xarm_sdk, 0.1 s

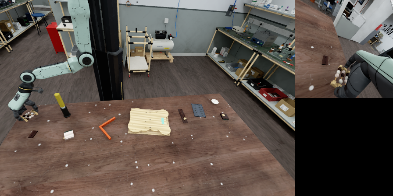R 474 -236 842, -4 -2 -100, 98 -20 -3, 46, tips 20 11 149, 20 100 150, 8 54 76, -14 52 67. Base. Camera 764 637 1592, -71 -19 -68, -34 94 9
arm.set_servo_cartesian([474.5, -235.7, 842.5, -178.2, 1.7, 78.7])
arm.set_gripper_position(342)
arm.move_thumb(19.8, 11.5, 148.7)
arm.move_index(19.7, 99.5, 150.0)
arm.move_middle(8.1, 54.3, 75.5)
arm.move_ring(-13.8, 51.5, 67.2)
base.move(0.0, 0.0, 0.0)

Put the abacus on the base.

arm.set_servo_cartesian([475.2, -219.4, 848.2, -176.1, 2.2, 87.9])
arm.set_gripper_position(231)
arm.move_thumb(20.5, 24.7, 148.4)
arm.move_index(20.8, 86.1, 149.2)
arm.move_middle(8.2, 54.3, 75.5)
arm.move_ring(-13.7, 51.0, 67.3)
base.move(0.1, 0.0, 0.0)
